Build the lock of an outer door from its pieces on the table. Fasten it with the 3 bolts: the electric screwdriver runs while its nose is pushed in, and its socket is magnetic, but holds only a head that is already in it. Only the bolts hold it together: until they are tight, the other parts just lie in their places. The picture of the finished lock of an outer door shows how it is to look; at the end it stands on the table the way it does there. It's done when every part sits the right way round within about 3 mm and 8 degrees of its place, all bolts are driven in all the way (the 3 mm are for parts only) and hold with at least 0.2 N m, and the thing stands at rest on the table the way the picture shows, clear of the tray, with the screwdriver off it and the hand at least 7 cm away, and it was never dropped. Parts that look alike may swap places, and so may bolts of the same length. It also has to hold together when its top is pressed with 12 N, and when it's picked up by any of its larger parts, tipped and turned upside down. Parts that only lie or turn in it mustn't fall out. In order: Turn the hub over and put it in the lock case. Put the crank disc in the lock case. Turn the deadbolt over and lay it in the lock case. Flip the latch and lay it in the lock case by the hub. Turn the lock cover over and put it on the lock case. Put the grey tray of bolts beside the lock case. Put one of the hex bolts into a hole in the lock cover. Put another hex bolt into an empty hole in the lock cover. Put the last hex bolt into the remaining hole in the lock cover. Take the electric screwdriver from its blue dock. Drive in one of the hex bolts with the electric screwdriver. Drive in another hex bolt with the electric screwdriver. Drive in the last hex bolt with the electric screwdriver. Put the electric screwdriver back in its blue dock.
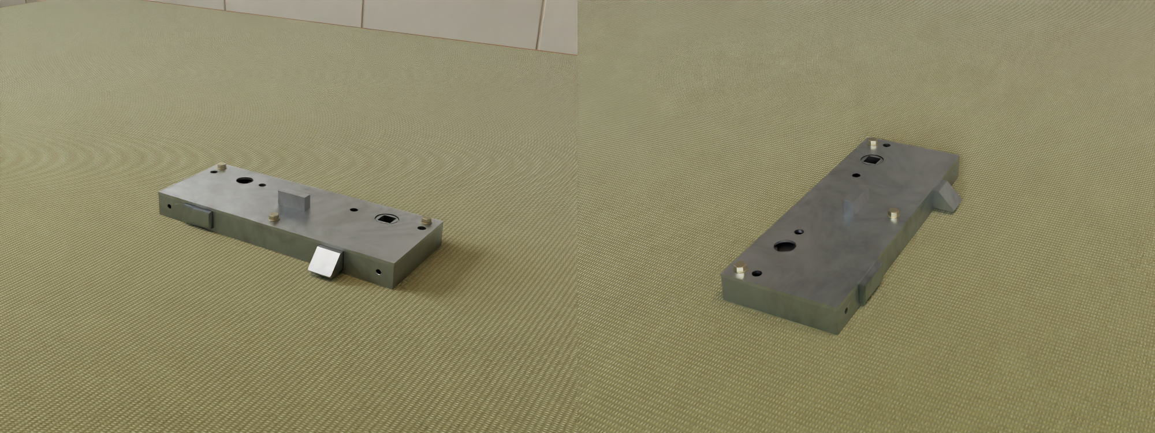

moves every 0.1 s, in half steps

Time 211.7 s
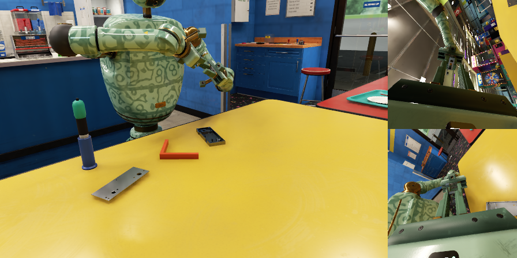C519 R509521506549535580550564442014e409501456 L508530515451467419551564443029e541569629

hold
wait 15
R500500500500500500493
R500508498496500502493 L506492502
R502520496490500506493 L516484504
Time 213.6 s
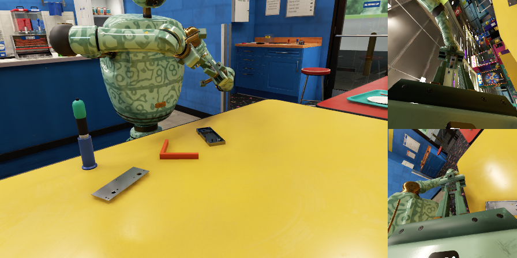C519 R509522505548537580550563441014e410501456 L509529515451467419551564443029e541568629

R506540494480500512500 L534472510
R510562490468500518500 L552460516
R512580486460500524500 L568452518e520480508
R512590484456498526500 L578452520e510490504
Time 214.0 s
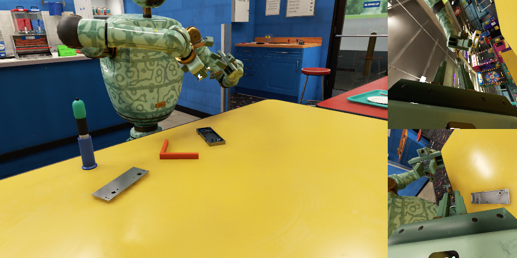C519 R511537503541560568542554427014e416495457 L521521519451467419551564443029e546564631

R510594482456498526500 L582460522e502500498
R510596480456500526500 L584468522e496506492
R510594478458500526500 L584478522e496506488
R508592478458500524500 L578488520e496508486
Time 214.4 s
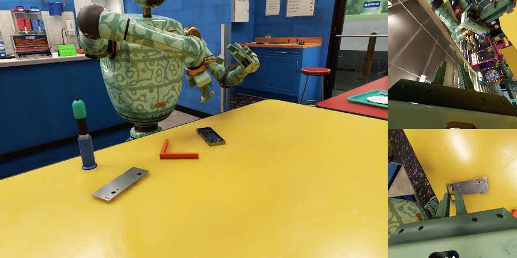C519 R514558499526585546534537413014e429489462 L539515523451467419552564443029e546564630

R508590480460500522500 L560496514e496510484
R508590482460500522500 L538500508
R508590482462498522500 L518500504
R508588484462498522500
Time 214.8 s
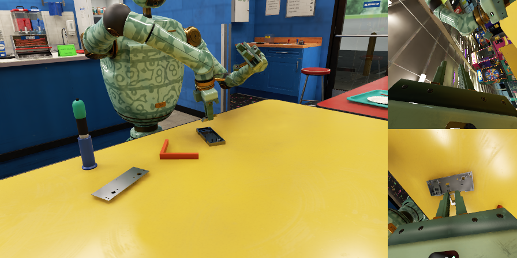C519 R516578494510597521530517406014e445488471 L546515525451467419551564443029e546565627

R504582486466500520500e568530544
R502572486470500518500e552546532 Le494504496
R502554490478500512500
R502536496486500508500e524530516
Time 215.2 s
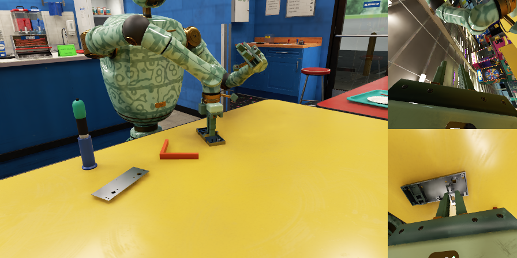C519 R516592492499600501529501404014e457495478 L546515525451467419551564443029e545565627

R502516500492500504500
L498498502
hold
hold
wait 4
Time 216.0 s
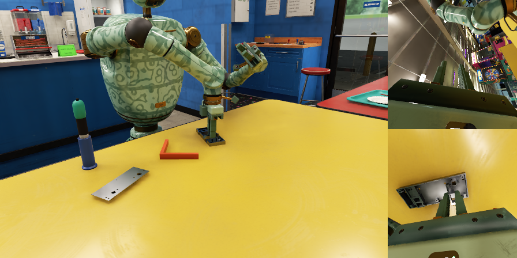C519 R517593492498600499529500404014e459497479 L546515525451467419551564443029e545565627

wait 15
R500500500
R500504500500498498500
R500506502
R500508502
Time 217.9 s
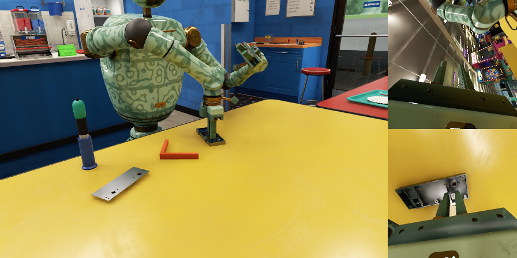C519 R517594492499600499530500405014e458498479 L546515525451467419551564443029e545565627

R502508502
R502510502
R500510500
R498510500e496516494
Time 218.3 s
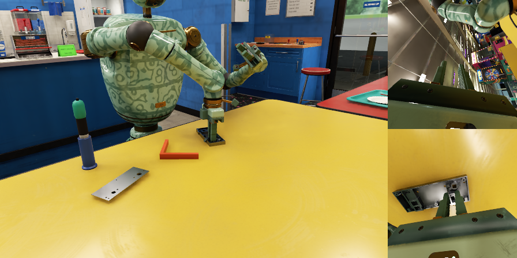C519 R517597492499600499530499405014e459500480 L546515525451467419551564443029e545565627

R498508500
R498506500e496514494
R500498500
hold
